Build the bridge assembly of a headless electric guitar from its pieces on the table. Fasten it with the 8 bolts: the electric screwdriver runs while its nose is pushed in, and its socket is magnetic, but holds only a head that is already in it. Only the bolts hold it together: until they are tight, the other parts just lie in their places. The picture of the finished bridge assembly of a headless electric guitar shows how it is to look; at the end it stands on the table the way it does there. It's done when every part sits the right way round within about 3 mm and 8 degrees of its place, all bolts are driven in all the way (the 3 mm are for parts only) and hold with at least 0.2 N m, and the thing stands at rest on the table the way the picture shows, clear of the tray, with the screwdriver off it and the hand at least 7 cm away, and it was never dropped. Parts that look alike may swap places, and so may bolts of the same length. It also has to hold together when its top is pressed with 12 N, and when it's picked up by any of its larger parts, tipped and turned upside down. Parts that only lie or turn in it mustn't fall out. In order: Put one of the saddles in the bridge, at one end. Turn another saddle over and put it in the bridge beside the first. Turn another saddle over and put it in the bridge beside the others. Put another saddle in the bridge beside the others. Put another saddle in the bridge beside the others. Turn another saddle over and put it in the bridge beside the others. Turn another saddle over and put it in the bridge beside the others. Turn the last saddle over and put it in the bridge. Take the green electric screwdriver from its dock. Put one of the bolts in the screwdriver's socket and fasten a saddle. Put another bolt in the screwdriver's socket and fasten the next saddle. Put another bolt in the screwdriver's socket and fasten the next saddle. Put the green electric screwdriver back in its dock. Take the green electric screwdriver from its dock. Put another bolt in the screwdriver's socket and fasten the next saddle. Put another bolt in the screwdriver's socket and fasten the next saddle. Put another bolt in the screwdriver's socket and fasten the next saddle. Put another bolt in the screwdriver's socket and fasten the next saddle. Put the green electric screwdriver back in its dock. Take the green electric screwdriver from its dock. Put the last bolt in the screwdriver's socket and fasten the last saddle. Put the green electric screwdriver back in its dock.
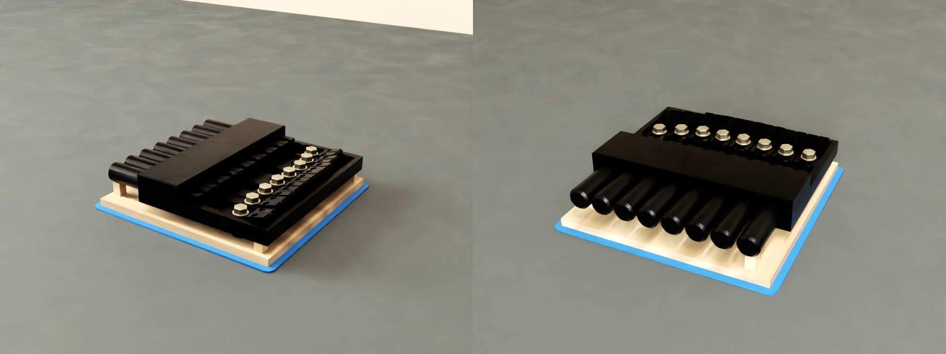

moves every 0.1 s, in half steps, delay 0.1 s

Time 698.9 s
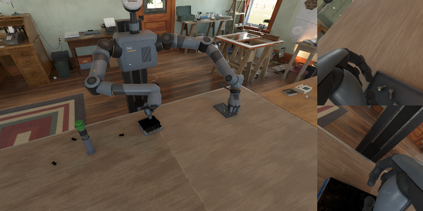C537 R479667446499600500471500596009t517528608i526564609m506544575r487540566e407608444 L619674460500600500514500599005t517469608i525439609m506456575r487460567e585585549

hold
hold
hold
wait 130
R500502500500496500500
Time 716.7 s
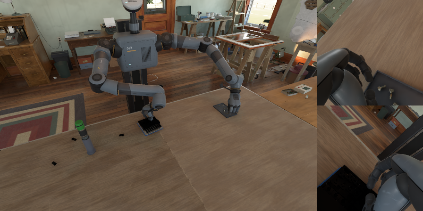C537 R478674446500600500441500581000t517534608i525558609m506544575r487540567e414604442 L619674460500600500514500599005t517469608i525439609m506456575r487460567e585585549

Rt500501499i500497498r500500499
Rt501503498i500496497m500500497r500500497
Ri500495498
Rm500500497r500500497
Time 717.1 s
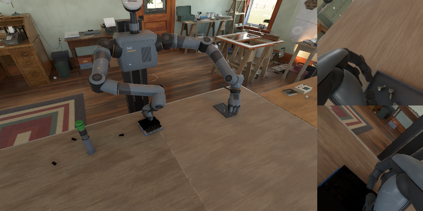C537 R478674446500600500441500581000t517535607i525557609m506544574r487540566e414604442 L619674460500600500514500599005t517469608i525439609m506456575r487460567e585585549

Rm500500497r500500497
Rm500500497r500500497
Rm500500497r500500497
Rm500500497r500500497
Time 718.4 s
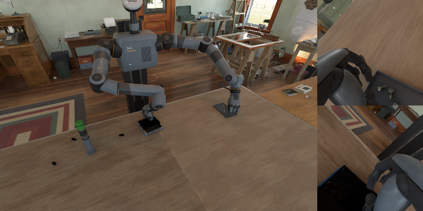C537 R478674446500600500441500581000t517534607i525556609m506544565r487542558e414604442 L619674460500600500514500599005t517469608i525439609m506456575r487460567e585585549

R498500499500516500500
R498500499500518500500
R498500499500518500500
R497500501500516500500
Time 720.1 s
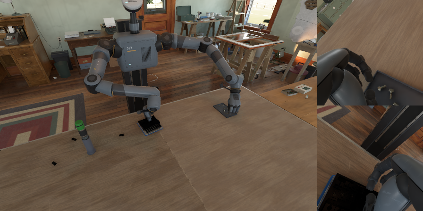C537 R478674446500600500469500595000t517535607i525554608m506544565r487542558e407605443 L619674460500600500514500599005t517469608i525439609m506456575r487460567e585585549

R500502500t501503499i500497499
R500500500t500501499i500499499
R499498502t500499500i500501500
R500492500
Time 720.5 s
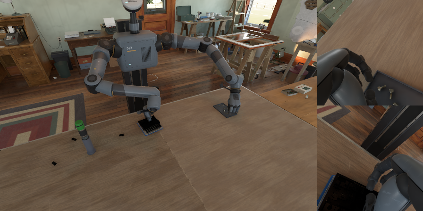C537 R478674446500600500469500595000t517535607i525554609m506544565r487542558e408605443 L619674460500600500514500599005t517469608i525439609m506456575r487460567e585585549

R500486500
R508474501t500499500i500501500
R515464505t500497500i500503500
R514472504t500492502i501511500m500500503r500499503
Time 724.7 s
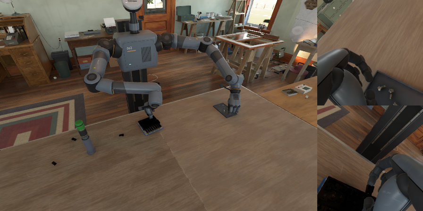C537 R480667447500600500469500595011t518527608i526565609m506544575r487540567e408603442 L619674460500600500514500599005t517469608i525439609m506456575r487460567e585585549

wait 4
Ri500501501
hold
hold
hold
Ri500500499
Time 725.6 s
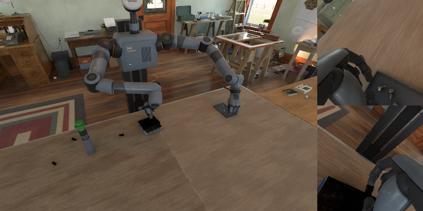C537 R480667447500600500469500595011t518527608i526566610m506544575r487540567e408603442 L619674460500600500514500599005t517469608i525439609m506456575r487460567e585585549

hold
hold
hold
hold
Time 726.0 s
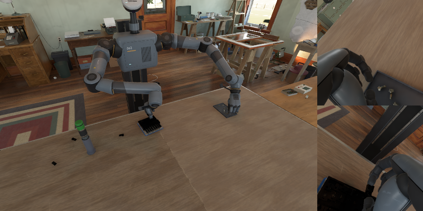C537 R480667447500600500469500595011t518527608i526565609m506544575r487540567e408603442 L619674460500600500514500599005t517469608i525439609m506456575r487460567e585585549

hold
Ri500499500
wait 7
Ri500501500
hold
hold
hold
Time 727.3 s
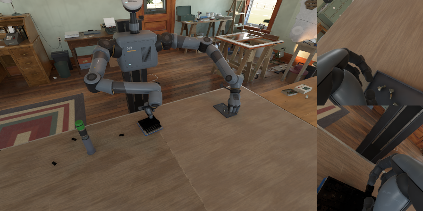C537 R480667447500600500469500595011t518527608i526565609m506544575r487540567e408603442 L619674460500600500514500599005t517469608i525439609m506456575r487460567e585585549

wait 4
Ri500499500
hold
hold
hold
Ri500500499
hold
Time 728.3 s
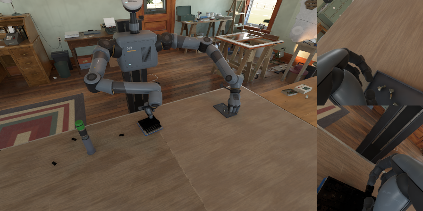C537 R480667447500600500469500595011t518527608i526565609m506544575r487540567e408603442 L619674460500600500514500599005t517469608i525439609m506456575r487460567e585585549

hold
hold
hold
Ri500500501
hold
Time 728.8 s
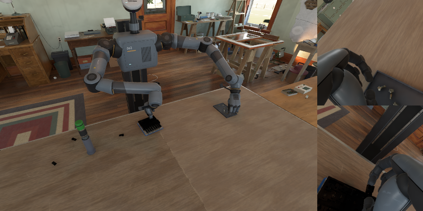C537 R480667447500600500469500595011t518527608i526565608m506544575r487540567e408603442 L619674460500600500514500599005t517469608i525439609m506456575r487460567e585585549

hold
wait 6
Ri500501500
hold
hold
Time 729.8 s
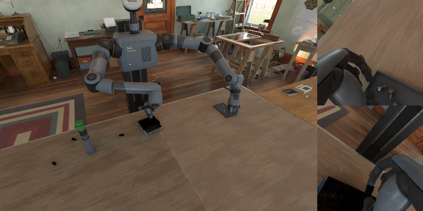C537 R480667447500600500469500595011t518527608i526565609m506544575r487540567e408603442 L619674460500600500514500599005t517469608i525439609m506456575r487460567e585585549

hold
hold
Ri500499499
hold
hold
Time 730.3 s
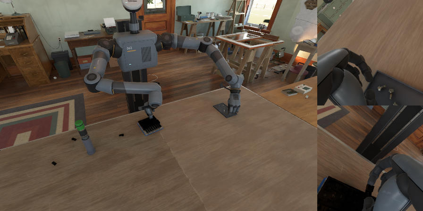C537 R480667447500600500469500595011t518527608i526566609m506544575r487540567e408603442 L619674460500600500514500599005t517469608i525439609m506456575r487460567e585585549

hold
hold
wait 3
Ri500500501
hold
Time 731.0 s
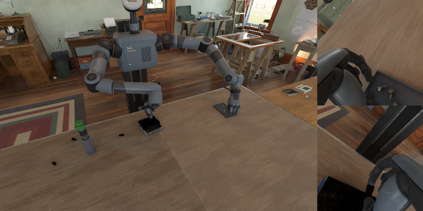C537 R480667447500600500469500595011t518527608i526565608m506544575r487540567e408603442 L619674460500600500514500599005t517469608i525439609m506456575r487460567e585585549

hold
hold
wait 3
Ri500499499
hold
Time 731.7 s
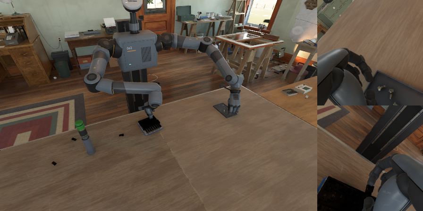C537 R480667447500600500469500595011t518527608i526565609m506544575r487540567e408603442 L619674460500600500514500599005t517469608i525439609m506456575r487460567e585585549

hold
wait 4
Ri500501500
hold
hold
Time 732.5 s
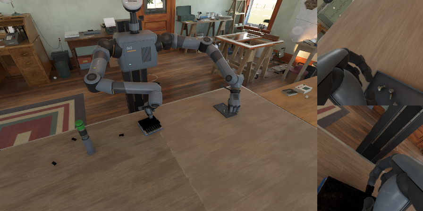C537 R480667447500600500469500595011t518527608i526565609m506544575r487540567e408603442 L619674460500600500514500599005t517469608i525439609m506456575r487460567e585585549

hold
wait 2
Ri500500501
hold
hold
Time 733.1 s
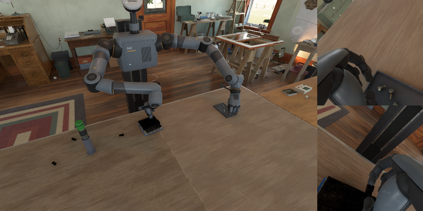C537 R480667447500600500469500595011t518527608i526566609m506544575r487540567e408603442 L619674460500600500514500599005t517469608i525439609m506456575r487460567e585585549

Ri500499500
hold
hold
Ri500500499
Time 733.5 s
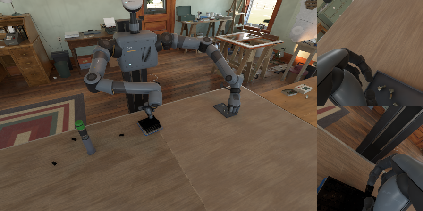C537 R480667447500600500469500595011t518527608i526565610m506544575r487540567e408603442 L619674460500600500514500599005t517469608i525439609m506456575r487460567e585585549

Ri500500499
hold
hold
hold
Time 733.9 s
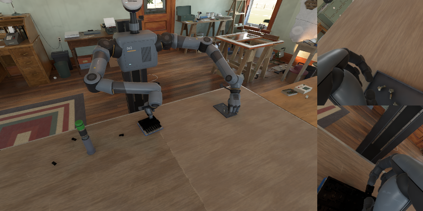C537 R480667447500600500469500595011t518527608i526565609m506544575r487540567e408603442 L619674460500600500514500599005t517469608i525439609m506456575r487460567e585585549

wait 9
Ri500500501
hold
hold
hold
hold
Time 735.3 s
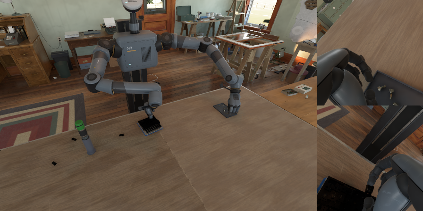C537 R480667447500600500469500595011t518527608i526565610m506544575r487540567e408603442 L619674460500600500514500599005t517469608i525439609m506456575r487460567e585585549

Ri500500499
hold
hold
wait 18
Ri500501501
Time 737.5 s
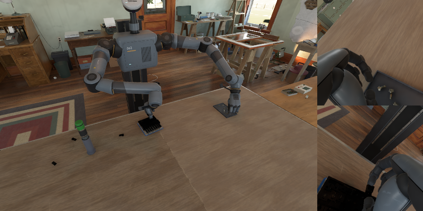C537 R480667447500600500469500595011t518527608i526565609m506544575r487540567e408603442 L619674460500600500514500599005t517469608i525439609m506456575r487460567e585585549

hold
hold
hold
hold
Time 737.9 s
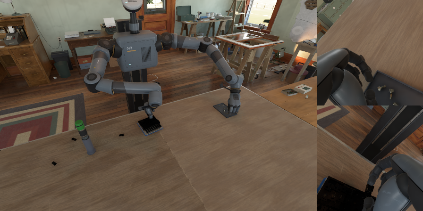C537 R480667447500600500469500595011t518527608i526566610m506544575r487540567e408603442 L619674460500600500514500599005t517469608i525439609m506456575r487460567e585585549

Ri500499499
hold
hold
hold
hold
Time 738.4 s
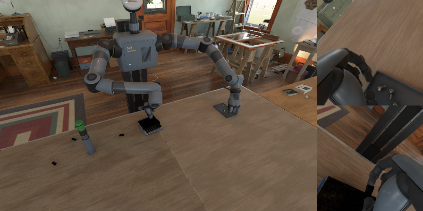C537 R480667447500600500469500595011t518527608i526565609m506544575r487540567e408603442 L619674460500600500514500599005t517469608i525439609m506456575r487460567e585585549

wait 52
Ri500499501
hold
hold
hold
Ri500500499
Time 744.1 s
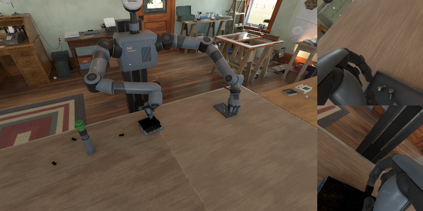C537 R480667447500600500469500595010t518527608i526564610m506544575r487540567e408603442 L619674460500600500514500599005t517469608i525439609m506456575r487460567e585585549

hold
hold
Ri500501500
Ri500501500
